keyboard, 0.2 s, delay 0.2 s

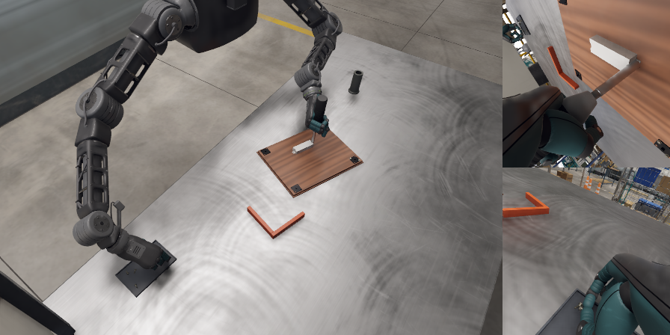R -266 941 457, 11 97 24, 90 0 -43, 0, tips 18 39 106, 20 52 108, 7 45 63, -10 43 56. L 276 843 872, 74 27 -61, 67 -34 66, 0, tips 36 -64 102, 20 -34 73, 6 -34 72, -9 -30 68. Base. Camera 962, 0 76 65, 100 0 0

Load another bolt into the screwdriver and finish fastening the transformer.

L> middle -1 1 0
